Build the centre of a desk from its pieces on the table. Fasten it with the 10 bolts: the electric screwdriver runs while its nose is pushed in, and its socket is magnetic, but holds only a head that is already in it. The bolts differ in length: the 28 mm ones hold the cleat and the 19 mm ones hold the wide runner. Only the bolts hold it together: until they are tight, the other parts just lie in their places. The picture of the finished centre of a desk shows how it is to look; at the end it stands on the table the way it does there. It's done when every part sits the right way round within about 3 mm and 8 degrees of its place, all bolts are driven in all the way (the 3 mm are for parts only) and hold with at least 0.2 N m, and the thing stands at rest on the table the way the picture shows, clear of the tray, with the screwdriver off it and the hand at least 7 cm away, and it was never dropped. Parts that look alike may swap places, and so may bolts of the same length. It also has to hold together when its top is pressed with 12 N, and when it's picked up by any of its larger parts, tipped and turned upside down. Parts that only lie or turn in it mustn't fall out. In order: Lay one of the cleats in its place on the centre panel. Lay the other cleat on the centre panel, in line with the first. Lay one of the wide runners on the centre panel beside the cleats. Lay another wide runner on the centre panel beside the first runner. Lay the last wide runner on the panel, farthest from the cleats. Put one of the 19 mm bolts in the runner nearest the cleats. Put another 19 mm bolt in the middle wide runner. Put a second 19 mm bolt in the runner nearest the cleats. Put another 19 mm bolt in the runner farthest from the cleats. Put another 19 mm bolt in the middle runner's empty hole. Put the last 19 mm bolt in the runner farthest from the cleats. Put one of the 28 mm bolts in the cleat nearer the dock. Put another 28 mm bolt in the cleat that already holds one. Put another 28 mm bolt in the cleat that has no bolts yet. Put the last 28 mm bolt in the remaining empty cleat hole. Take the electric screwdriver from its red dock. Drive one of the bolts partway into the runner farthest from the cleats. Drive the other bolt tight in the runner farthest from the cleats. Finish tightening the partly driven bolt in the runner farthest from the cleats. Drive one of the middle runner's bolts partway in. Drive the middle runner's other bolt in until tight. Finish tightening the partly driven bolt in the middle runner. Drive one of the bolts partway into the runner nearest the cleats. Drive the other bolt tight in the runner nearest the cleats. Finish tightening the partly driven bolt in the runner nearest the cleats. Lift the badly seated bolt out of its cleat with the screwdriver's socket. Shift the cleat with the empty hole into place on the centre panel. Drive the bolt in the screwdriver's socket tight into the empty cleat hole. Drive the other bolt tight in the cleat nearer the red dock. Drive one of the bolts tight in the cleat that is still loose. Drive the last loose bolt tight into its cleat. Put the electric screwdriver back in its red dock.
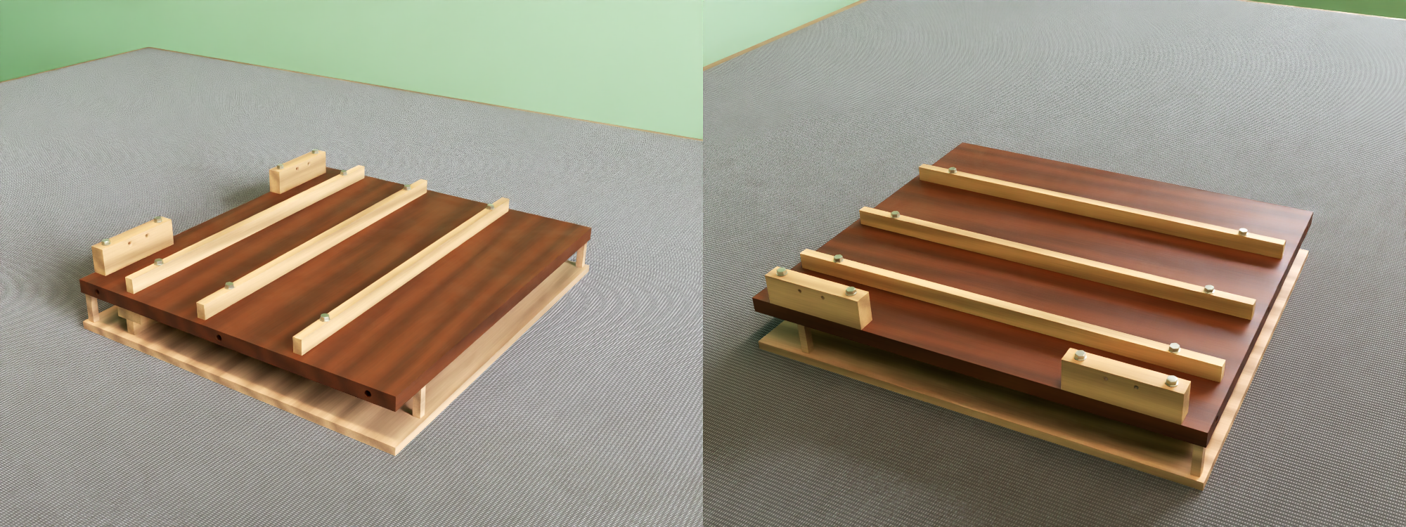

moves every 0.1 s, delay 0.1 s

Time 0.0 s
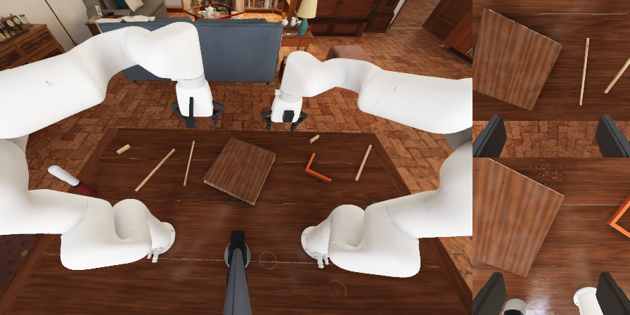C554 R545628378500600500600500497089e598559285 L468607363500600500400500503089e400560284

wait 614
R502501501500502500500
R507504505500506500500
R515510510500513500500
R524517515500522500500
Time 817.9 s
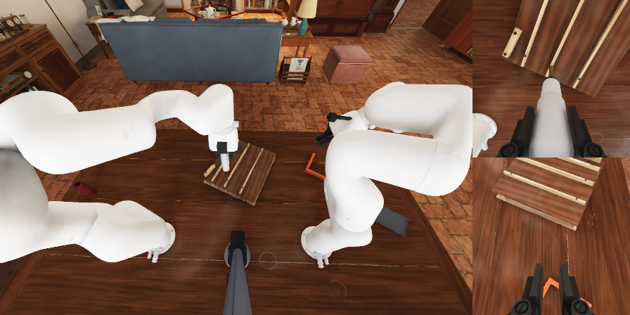C554 R590639372436577502503500600017e561562296 L488637349500600500600500497034e415559273

hold
L500504499
hold
L499504499
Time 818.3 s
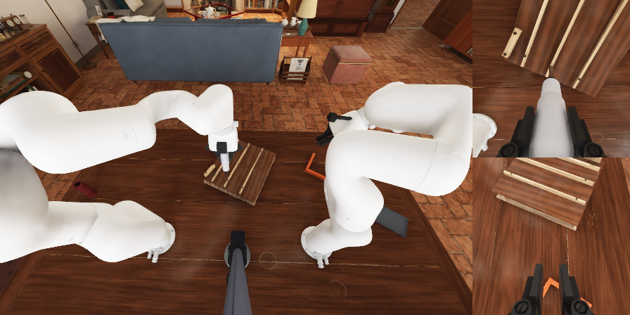C554 R590639372436577502503500600017e561562296 L488637350501600499600499497034e415559273

hold
L499504499
hold
hold
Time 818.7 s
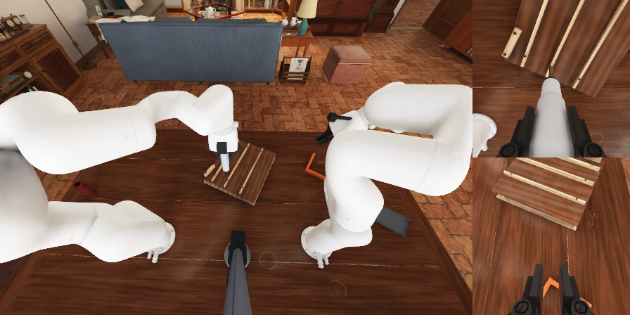C554 R590639372436577502503500600017e561562296 L488637350501600500600499497034e415559273

hold
L499504499
hold
hold
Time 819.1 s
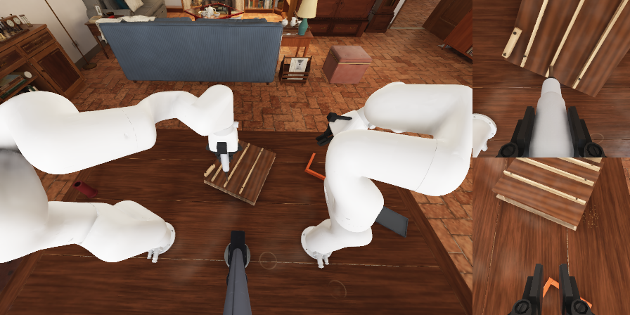C554 R590639372436577502503500600017e561562296 L488638349501600500600499497034e415559273

Le505501495
hold
L499504499
hold
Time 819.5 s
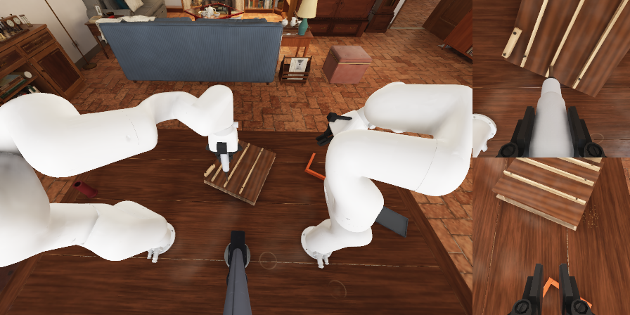C554 R590639372436577502503500600017e561562296 L488638349501600500600499497034e416560272

hold
L499504500
hold
L499504499
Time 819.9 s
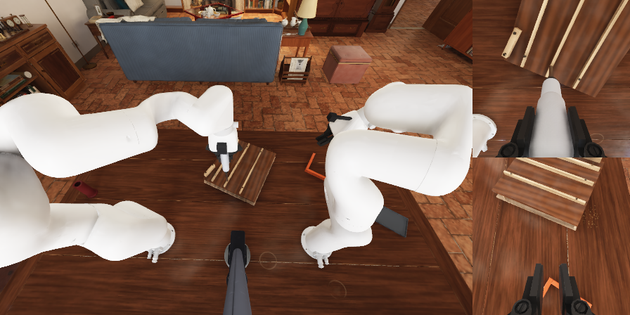C554 R590639372436577502503500600017e561562296 L488638349501600500600499497034e416560272

L499504499
hold
hold
L499505499
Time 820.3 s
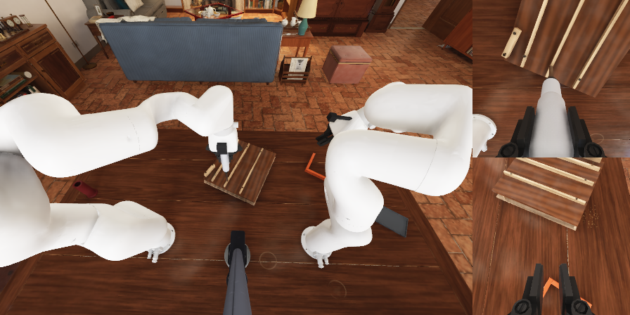C554 R590639372436577502503500600017e561562296 L488638349501600500600499497034e417560272

hold
hold
hold
hold
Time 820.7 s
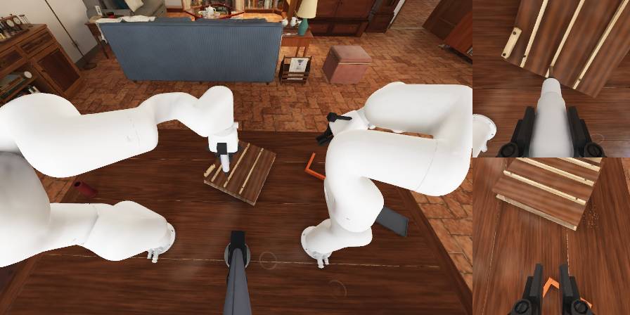C554 R590639372436577502503500600017e561562296 L488638349501600500600499497034e417560272

hold
hold
hold
hold
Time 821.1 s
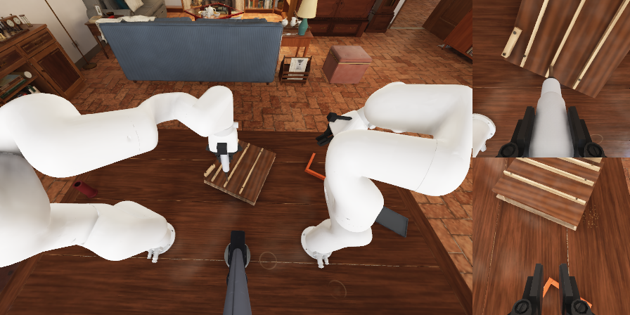C554 R590639372436577502503500600017e561562296 L488638349501600500600499497034e417560272

hold
hold
hold
hold
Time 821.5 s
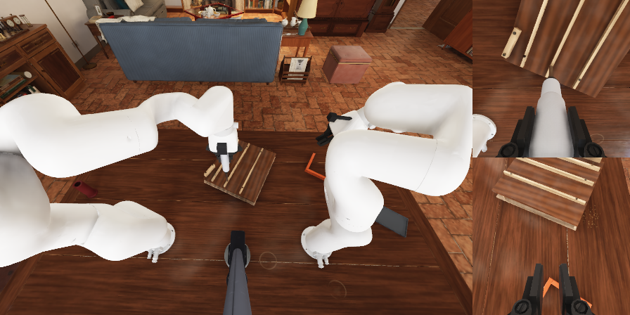C554 R590639372436577502503500600017e561562296 L488638349501600500600499497034e417560272

hold
L499505500
hold
L499504499
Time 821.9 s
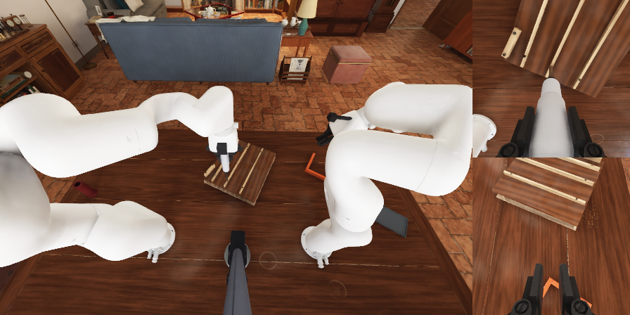C554 R590639372436577502503500600017e561562296 L488638349501600500600499497034e417560272

hold
L499504499
hold
hold
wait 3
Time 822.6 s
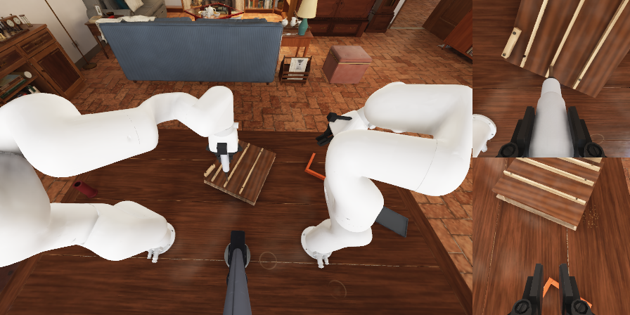C554 R590639372436577502503500600017e561562296 L488638349501600500600499497034e417560272

hold
hold
hold
hold
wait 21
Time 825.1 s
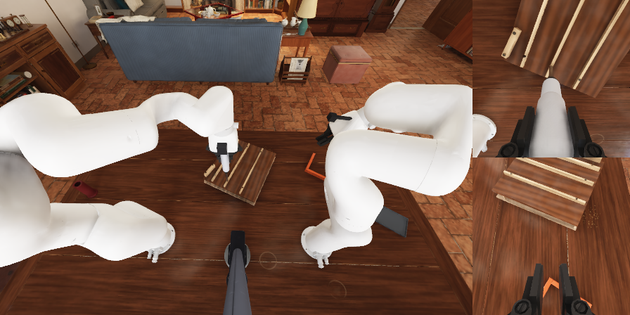C554 R590639372436577502503500600017e561562296 L488638349501600500600499497034e417560272

hold
hold
hold
hold
hold
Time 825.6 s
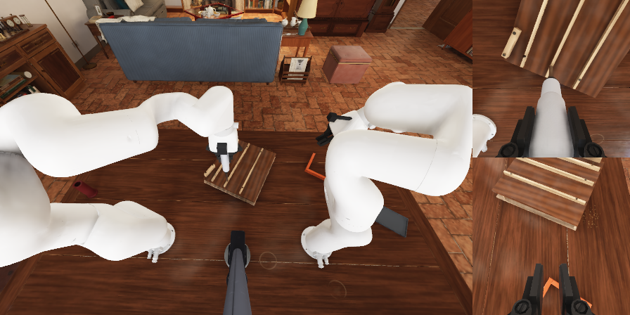C554 R590639372436577502503500600017e561562296 L488638349501600500600499497034e417560272

hold
hold
hold
hold
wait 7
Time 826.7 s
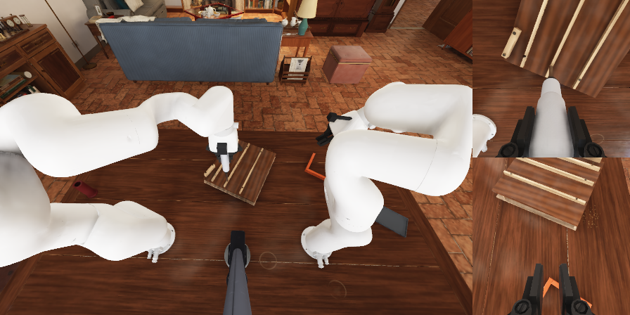C554 R590639372436577502503500600017e561562296 L488638349501600500600499497034e417560272

hold
hold
hold
hold
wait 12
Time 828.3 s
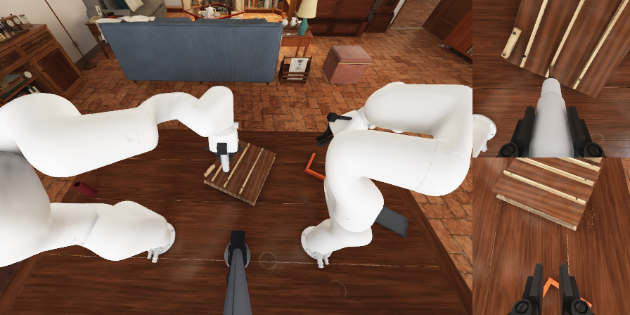C554 R590639372436577502503500600017e561562296 L488638349501600500600499497034e417560272

hold
hold
hold
hold
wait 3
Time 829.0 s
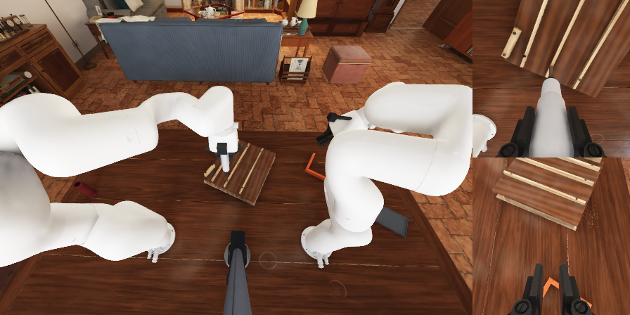C554 R590639372436577502503500600017e561562296 L488638349501600500600499497034e417560272

L499504499500499500500
L499502499500496500500
L500500499500493500500
L500499500
L500499500500498500500
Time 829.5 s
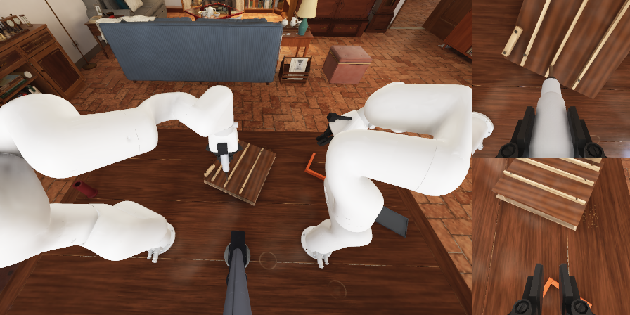C554 R590639372436577502503500600017e561562296 L488638349501600500600499503034e417560271

L499498500
L499497500
L500496501
L500495500
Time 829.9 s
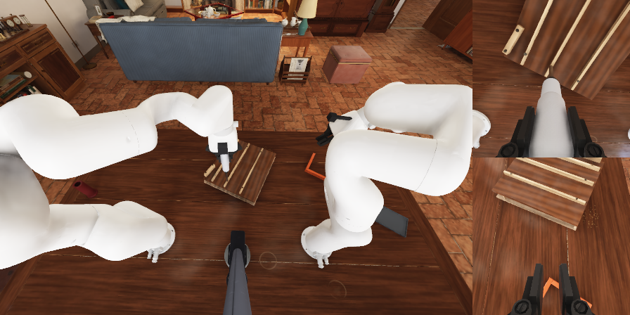C554 R590639372436577502503500600017e561562296 L488638349501600500600499504034e416560271

L500493501
L499494501
L497491503
L493489504500501500500
